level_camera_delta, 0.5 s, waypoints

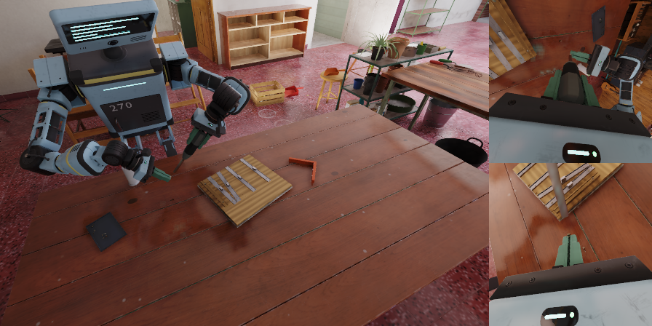R -331 656 667, 68 72 11, 16 0 -99, 2. L -194 498 685, -61 79 -10, -78 -62 -12, 34. Base. Camera 766, -2 66 75, 100 3 0

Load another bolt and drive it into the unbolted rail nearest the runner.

R518478501500500500498 L500499500500500500466 B500500500
